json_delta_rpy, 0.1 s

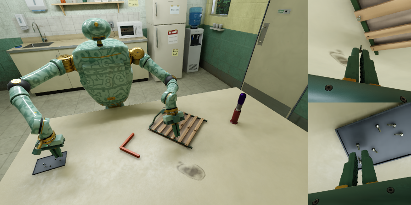R 572 -293 38, 0 0 -100, 0 -100 0, 9. L 643 355 75, 49 8 -87, -15 99 0, 5. Base. Camera 1193 99 692, -81 19 -55, 25 97 -3

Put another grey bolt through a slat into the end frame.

{"left": {"position": {"x": -0.2, "y": 1.9, "z": -6.1}, "rotation": {"roll": 0.1, "pitch": 0.0, "yaw": 0.5}}}
